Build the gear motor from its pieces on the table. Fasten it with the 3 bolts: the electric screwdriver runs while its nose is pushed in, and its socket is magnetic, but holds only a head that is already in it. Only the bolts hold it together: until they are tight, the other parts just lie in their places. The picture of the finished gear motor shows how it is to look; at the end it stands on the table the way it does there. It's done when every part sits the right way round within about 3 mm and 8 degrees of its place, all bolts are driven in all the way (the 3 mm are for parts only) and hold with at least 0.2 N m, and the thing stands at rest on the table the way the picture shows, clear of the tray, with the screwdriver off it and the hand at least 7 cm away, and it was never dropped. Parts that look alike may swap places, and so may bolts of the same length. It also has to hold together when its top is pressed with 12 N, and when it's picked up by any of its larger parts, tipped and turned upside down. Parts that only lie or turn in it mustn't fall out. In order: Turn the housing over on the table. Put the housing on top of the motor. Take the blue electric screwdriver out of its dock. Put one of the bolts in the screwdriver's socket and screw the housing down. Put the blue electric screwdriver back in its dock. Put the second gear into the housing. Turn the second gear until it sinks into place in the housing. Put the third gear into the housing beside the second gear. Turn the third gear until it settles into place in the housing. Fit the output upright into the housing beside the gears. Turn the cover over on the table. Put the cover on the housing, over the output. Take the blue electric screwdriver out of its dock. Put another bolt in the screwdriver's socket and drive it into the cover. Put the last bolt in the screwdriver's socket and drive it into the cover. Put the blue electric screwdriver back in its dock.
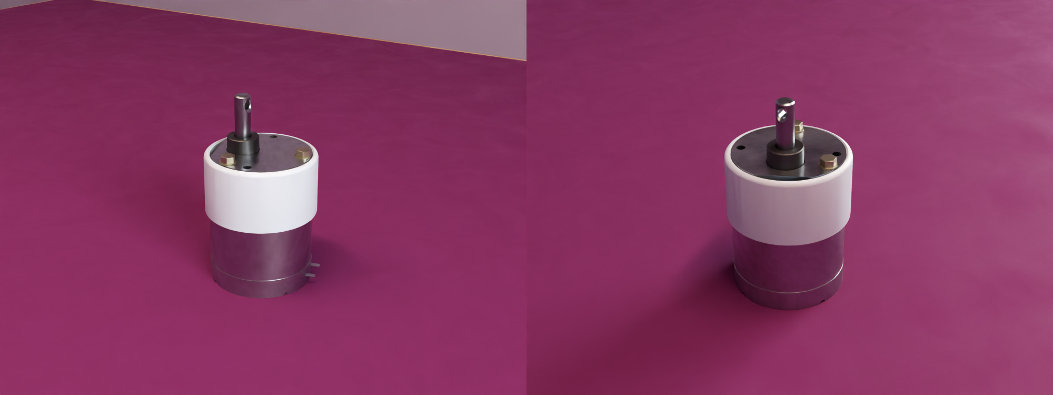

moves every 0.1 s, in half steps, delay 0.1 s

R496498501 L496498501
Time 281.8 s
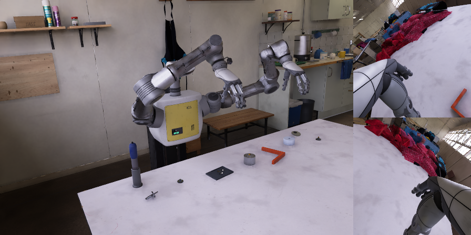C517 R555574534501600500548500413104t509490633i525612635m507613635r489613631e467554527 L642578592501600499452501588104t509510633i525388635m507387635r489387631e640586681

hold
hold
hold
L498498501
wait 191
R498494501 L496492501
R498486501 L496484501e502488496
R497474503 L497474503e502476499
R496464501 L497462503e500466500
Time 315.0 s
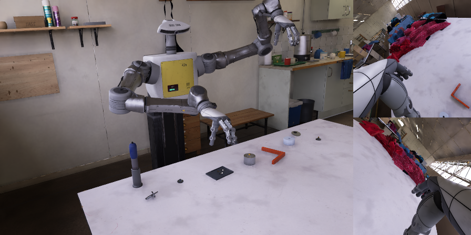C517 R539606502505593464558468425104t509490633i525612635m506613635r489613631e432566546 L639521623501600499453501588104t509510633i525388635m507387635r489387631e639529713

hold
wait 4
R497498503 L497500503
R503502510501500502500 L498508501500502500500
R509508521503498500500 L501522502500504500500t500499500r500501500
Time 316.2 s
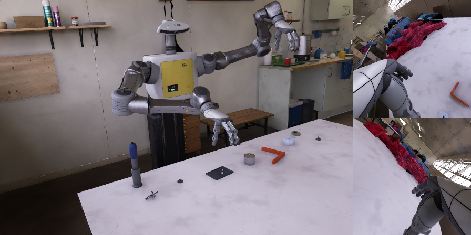C517 R543610509505595468560472425104t509490633i525612635m506613635r489613631e436568546 L641530623501600500458501591104t509509633i525389635m507388635r489388631e638532718

R554542577515492503500 L516600497500518500500r500501500e500554528
R556544576515492503500e559524509 L513602497499518498500t500498501i500501501m500502500r500502500
R556544573515492503500 L513602497499516498500m500501500
R557542575514492502500 L514600499500516500500t500498500i500502500m500502500
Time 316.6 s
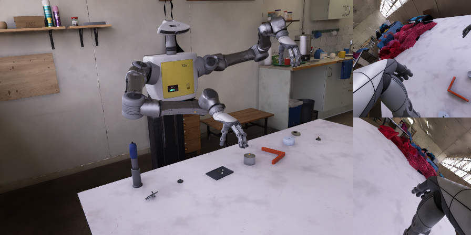C517 R555619525504598479565481426104t509490633i525612635m506613635r489613631e447574548 L645551622501600500470501595102t509508633i525390635m506390635r489390631e637541725

R555542579514490502500e561528515 L513602500500518500500t500495501i500503501m500501500r500501500e501578504
R557540577514490502500 L513600497500518500500t500489502i500506501m500503500r500502500
R557540577515492503500 L515602496500518500500t500481502i500510502m500505501
R556542576515492503500e566524524 L516600497500518500500t500485501i500508501r500502500
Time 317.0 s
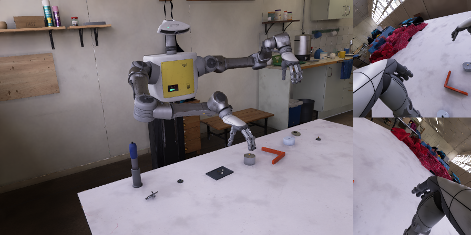C517 R567628541504599489570489429104t509490633i525612635m506613635r489613631e459579551 L648572622500600499482501598094t510503635i525393636m506392635r489391631e637556728

R551538570513492503500 L514602499499518498500t499484500i499508501m500505500
R542530561510494502500 L514602499499516498500t499494500i500504500r500502500
R529518546507496502500 L513602500499516498500t498516498i500493498m500498500
R517510530504496499500 L514602499500518500500t497518498m500497500
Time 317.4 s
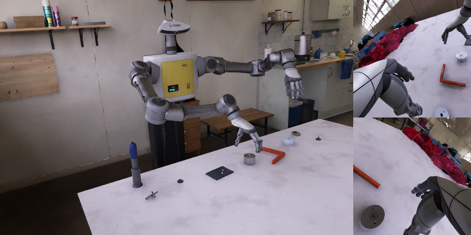C517 R578637556501600498573498432104t509490633i525612635m506613635r489613631e472584556 L652594621500600499495501600067t513484636i524404638m506398636r489393631e635569728

R506502513 L516602500500518500500
R499500506 L514598499499518498500i500498499
L516598497499516498500t500502499
L515598493499516498500
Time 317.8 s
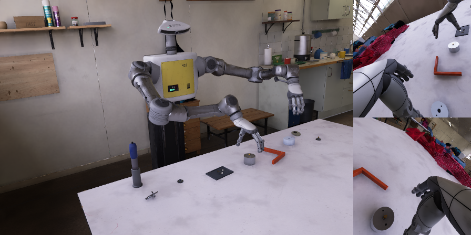C517 R581638560501600500575499433104t509490633i525612635m506613635r489613631e474585557 L656616621500600499508501600090t510502634i525395636m506395636r489394631e633580727

L513590494502516499500
L512574496500514497500
L507550499499508498500
L504530502499504498500
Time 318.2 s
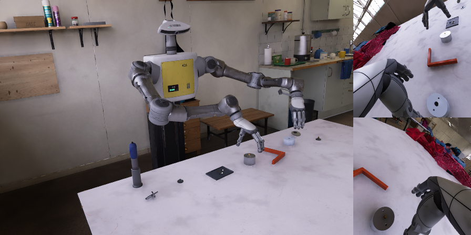C517 R581638560501600500575499433104t509490633i525612635m506613635r489613631e474585557 L659635620500600499519501598091t510503634i525395635m506395636r489394631e631588723

L500512503
L498502501500502500500
hold
hold
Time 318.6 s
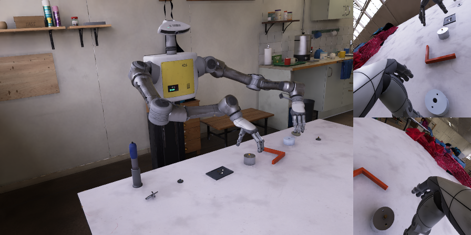C517 R581638560501600500575499433104t509490633i525612635m506613635r489613631e474585557 L660639620500600499522501598091t510503634i525395635m506395636r489394631e630590722

hold
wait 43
Lt500501500i500498500r500504500
Lt499504500i501496500m500497500r499523496
Lt499506500i501494500m500494500r499551478
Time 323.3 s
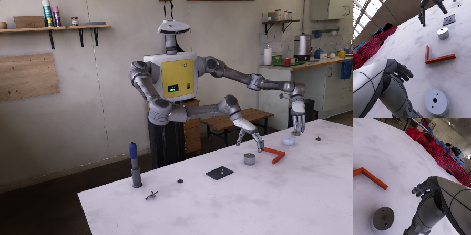C517 R581638560501600500575499433104t509490633i525612635m506613635r489613631e474585557 L660639620500600499522501598092t510503634i525394635m506395636r489397631e630590722

Lt499506500i501494500m500493500r500555453
Lr501537450
hold
hold
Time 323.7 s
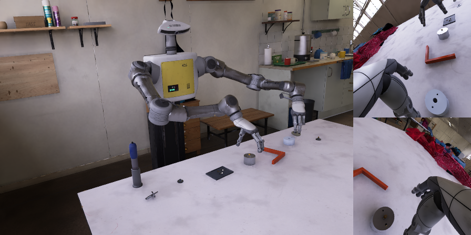C517 R581638560501600500575499433104t509490633i525612635m506613635r489613631e474585557 L660639620500600499522501598104t509510633i526389635m506388636r488456582e630590722

Lr501501493
Lr501500495
Lr500500496
hold
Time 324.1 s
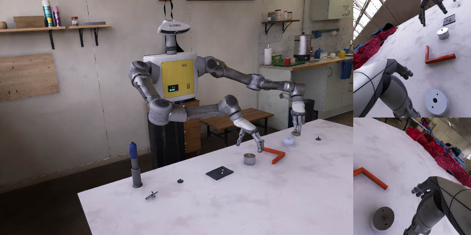C517 R581638560501600500575499433104t509490633i525612635m506613635r489613631e474585557 L660639620500600499522501598104t509510633i526389635m506388636r490457572e630590722

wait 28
Li500499500
L497500503499496496500
L494502505500492490500t500498501
L491506508498484481500t500496501
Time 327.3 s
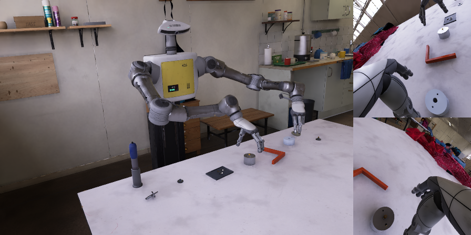C517 R581638560501600500575499433104t509490633i525612635m506613635r489613631e474585557 L660640620502600499520501598104t509510633i526388635m506388636r489457572e630590722

L486510508497478474500t500491502i500503501m500503500r500500498
L483512508497476471500t500482503i500508502m500508500r500500497
L482512507497474471500t500472503i499514504m500514501r500500497e465550518
L484512505498474468500t500472502i499513503m500513501r500500497
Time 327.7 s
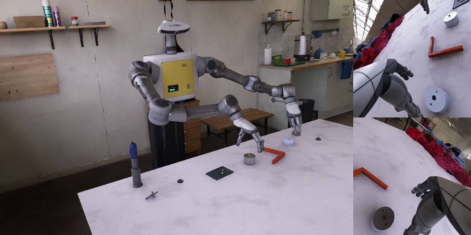C517 R581638560501600500575499433104t509490633i525612635m506613635r489613631e474585557 L659642621519598499505500600088t510498636i526394637m506393636r489457570e626594728

L483514504499474467500t500471498i499514502m500514500r500500497
L483514504502474468500t499485496i500509500m500508499r500500497
L484516505504472466500t496525497i501493498m500493500r500500499
L484516505505470465500t498516498i501504497m500506500r500500505
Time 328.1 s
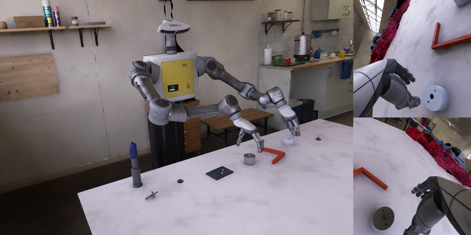C517 R581638560501600500575499433104t509490633i525612635m506613635r489613631e474585557 L657645622539592504486501599042t515468635i525410639m506408636r489457566e618606729

L484518505507468464500t498513498i501505497m500506499
L483518504510468464500t500502498i500505498m500507499
L481518502511470466500t499506499i500495499m500496499
L486514501510474471500t498510500i500491500m500491500
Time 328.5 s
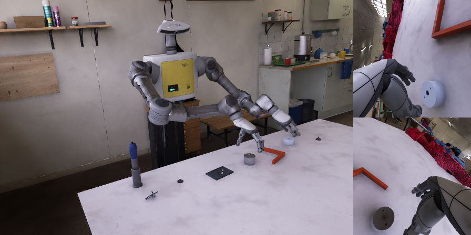C517 R581638560501600500575499433104t509490633i525612635m506613635r489613631e474585558 L654648623558579519465503594060t512487634i526411636m506411635r489457571e608620723

L491510502508482478500t498511500i500490500m500489500
L494506502506490488500i500492500m500492500
L496502501503496495500t499505500
hold
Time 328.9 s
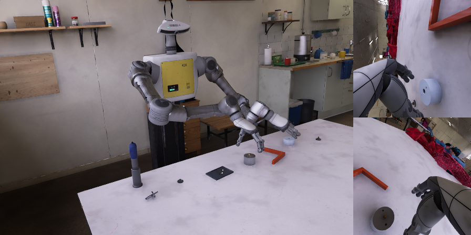C517 R581638560501600500575499433104t509490633i525612635m506613635r489613631e474585558 L653650624564571530455504589083t511498634i526399636m507400635r489457571e603626717

hold
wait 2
L498502501
L498508501
L497518500
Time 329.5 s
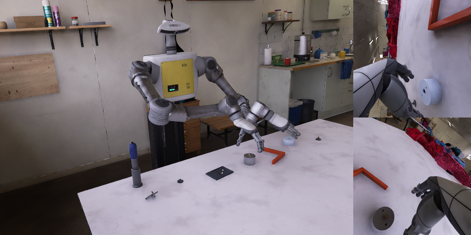C517 R581638560501600500575499433104t509490633i525612635m506613635r489613631e474585558 L653651624565570530455503589085t510500634i526399636m507399635r489457571e603626717

L497528497
L496534498
L496536501
L497528503
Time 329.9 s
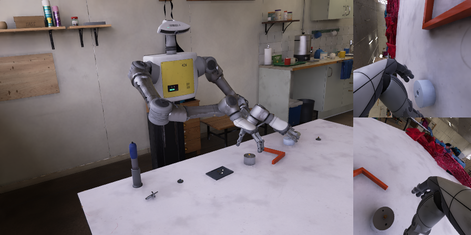C517 R581638560501600500575499433104t509490633i525612635m506613635r489613631e474585558 L653656623564570530455503589085t510500634i526399636m507399635r489457571e601627717

L497520503
L496512501
hold
hold
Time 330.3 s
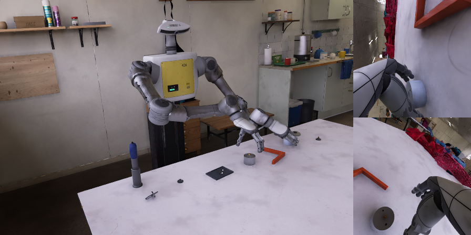C517 R581638560501600500575499433104t509490633i525612635m506613635r489613631e474585558 L653661623565570530455503589085t510500634i526399636m507399635r489457571e599629717

Li500499500
Lt501497500i500503500m500504500
Lt501496500i500504500m500505500
Lt501496500m500505500
Lt501496500i500504500m500504500
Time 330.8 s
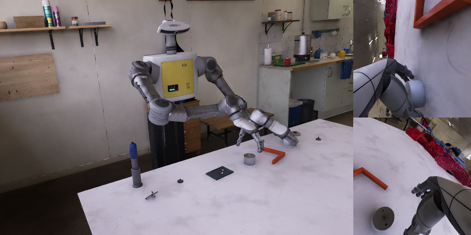C517 R581638560501600500575499433104t509490633i525612635m506613635r489613631e474585558 L653662623565570530455503589078t511497634i526401636m507403635r489457571e599629717

Lt501496500i500504500m500503500
Li500504500
Lt500495500i500501500m500503500
Lt500489500i500504500m500506500r500500497
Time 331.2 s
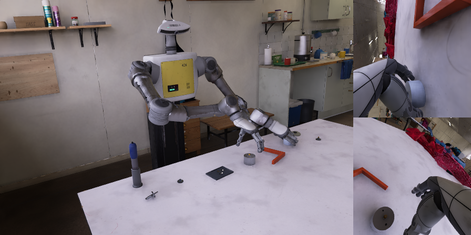C517 R581638560501600500575499433104t509490633i525612635m506613635r489613631e474585558 L653662623565570530455503589071t512493634i525406636m506406635r489457571e599629717

Lt501486499i500506500m500508499
Lt501484499i499509500m500509499r500500497
Lt500486499i499507500m500509499r500500497
Lt500485498i500509499m500512498r500500497
Lt500484498m500513498r500500497
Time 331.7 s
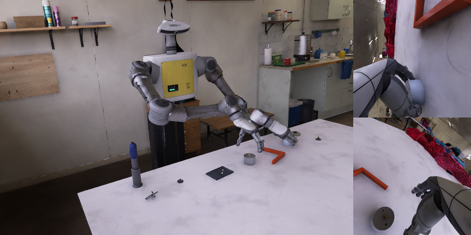C517 R581638560501600500575499433104t509490633i525612635m506613635r489613631e474585558 L653662623565570530455503589058t513484634i525411636m506410635r489457568e599629717

Lt500484498r500499497
Lt501483497r500499497
Lt501482497m500511498r500499497
Lt501482497r500499497
Lt501482498
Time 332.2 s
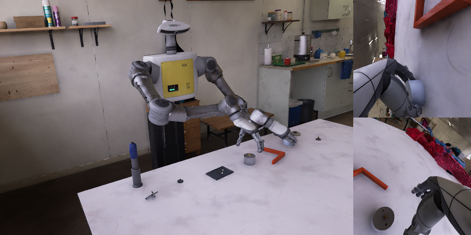C517 R581638560501600500575499433104t509490633i525612635m506613635r489613631e474585558 L653662623565570530455503589057t513485634i526413635m507412635r489455562e599629717

Lt501482498r500499499
Lt501482498r500498499
Lt501482498
Lt501482498
L498496501t501482498
L498494501t501482498
L498488501498500501500t501482498
L500482503494500512500t501482498
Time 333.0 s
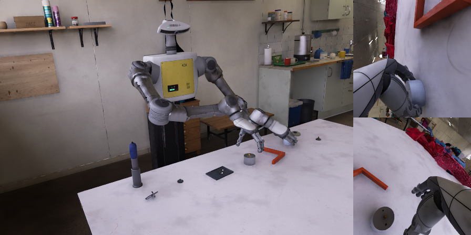C517 R581638560501600500575499433104t509490633i525612635m506613635r489613631e474585558 L653661623565570530455503589057t513485634i526413635m507412635r489453560e599629717

L503478503488500523500t501482498
L504478505484500534500t501482497
L505478503480500542500t501482497e525478516
L505478503479500545500t501482498
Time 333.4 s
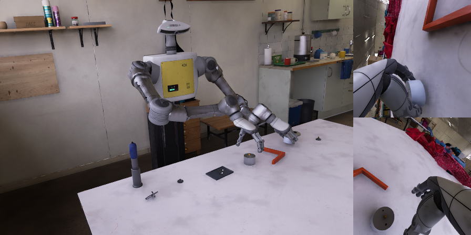C517 R581638560501600500575499433104t509490633i525612635m506613635r489613631e474585558 L653658624553581524455503589057t513485634i526413635m507412635r489453560e601627719

L507480505478500543500t501482498
L507484505478500543500t501482498
L507486505479500545500t501482498
L507488505478500546500t501482498
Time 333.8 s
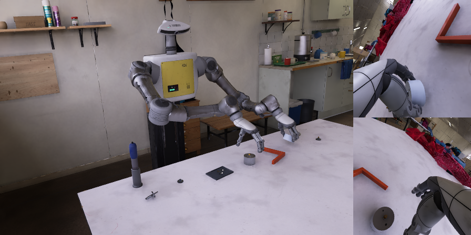C517 R581638560501600500575499433104t509490633i525612635m506613635r489613631e474585557 L654656624525596511454502589057t513485634i526413635m507412635r489453560e606622723

L509490505478500546500t501482498
L508492504478500546500t501482498
L508494504478498546500t501482498
L507498505478498546500t501482498
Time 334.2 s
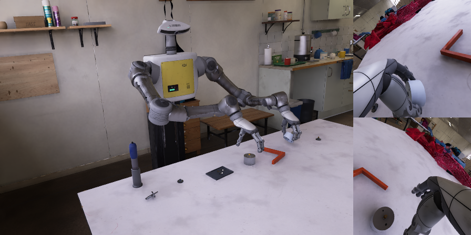C517 R581638560501600500575499433104t509490633i525612635m506613635r489613631e474585557 L655654624492600496454500589057t513485634i526413635m507412635r489453560e609618726

L508500507478500546500t501482498
L508502507478500546500t501482498i499506500
L507504505478500546500t501482498
L505508503478500543500t502482498
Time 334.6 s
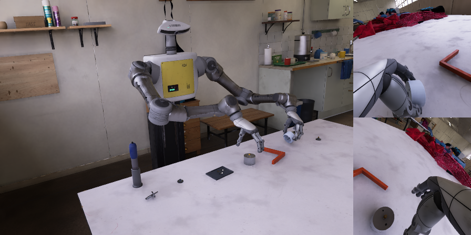C517 R581638560501600500575499433104t509490633i525612635m506613635r489613631e474585557 L656654624461590481454499589057t513485634i526413635m507412635r489453560e611616726

L504508505480500539500t502482497
L501508504489498527500t502482497
L500510503494498515500t502482497
L498508501t501483498
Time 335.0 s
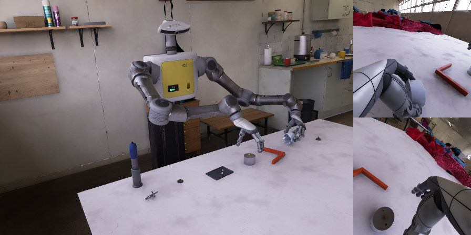C517 R581638560501600500575499433104t509490633i525612635m506613635r489613631e474585557 L656655625439573469454498589057t513485634i526412636m507412635r489453560e612617722

L498506501t501487499i499505500m500509499
Lt500496500i500502500m500503500
Lt500501500i500499500m500499500
hold
Li500499500m500499500
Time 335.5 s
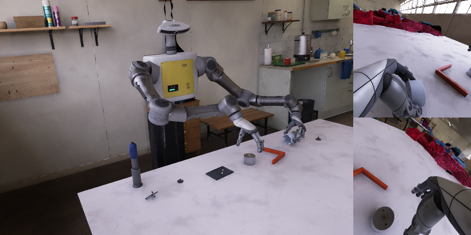C517 R581638560501600500575499433104t509490633i525612635m506613635r489613631e474585557 L656656625437571468453498588059t513486634i526412636m507411636r489453560e612617721

Lt500501500i500499500m500499500
Lt500503500i500497500m500497500
Li500496500
Li500498500r500501501
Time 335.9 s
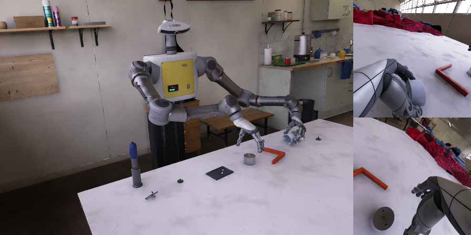C517 R581638560501600500575499433104t509490633i525612635m506613635r489613631e474585557 L656657625437571469453498588062t512488634i526410636m507409635r489453560e612617721

Lm500501500r500502505
L497496500500500497500m500501500r500503507
L496492498504500489500r500503507
L494490499509500480500r500501506
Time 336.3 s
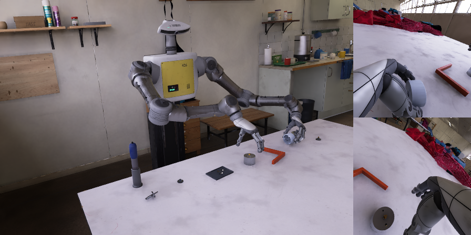C517 R581638560501600500575499433104t509490633i525612635m506613635r489613631e474585557 L656657625437571469453498588066t512490634i526408636m507408635r489455564e612617721

L492488499516500469500r500500504
L492486499522500457500e498494520
L489488496524502450500
L485490494523502448500r500500501
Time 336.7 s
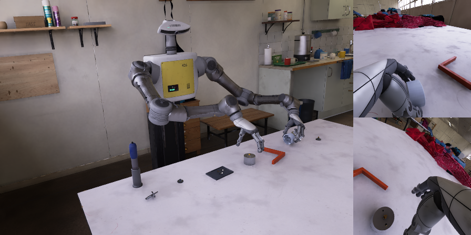C517 R581638560501600500575499433104t509490633i525612635m506613635r489613631e474585557 L656656625454586477453498588066t512490634i526408636m507408635r489456570e611616725

L485492494523500448500
L486492496523500448500
L486496496524500450500
L486500496524500450500
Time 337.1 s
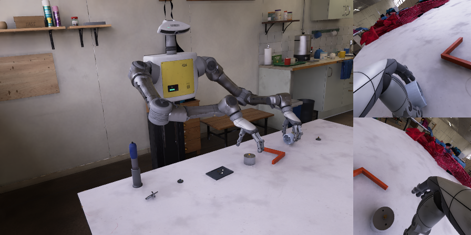C517 R581638560501600500575499433104t509490633i525612635m506613635r489613631e474585557 L655655624488599493453501588066t512490634i526408636m507408635r489456571e610617727

L486502496524500450500
L486504496524500450500
L489506496524500450500
L489508496524500450500
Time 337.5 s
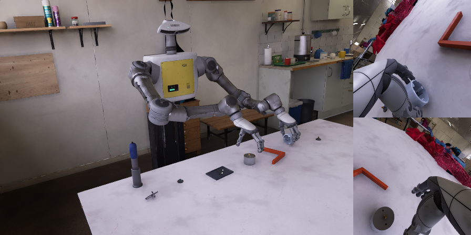C517 R581638560501600500575499433104t509490633i525612635m506613635r489613631e474585557 L654656624524597510453502588066t512490634i526408636m507408635r489456571e607621724

L490508498524500450500
L490510498524500453500
L492506499520502461500
L493504498513502472500t500498500m500502500
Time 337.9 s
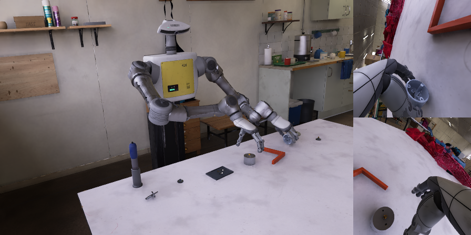C517 R581638560501600500575499433104t509490633i525612635m506613635r489613631e474585557 L653657623555580525454504589066t512490634i526408636m507408635r489456571e603625719

L496502501507500484500t501496500i500504500m500504500
hold
hold
Lt500494500i499501500m500503500r500500499
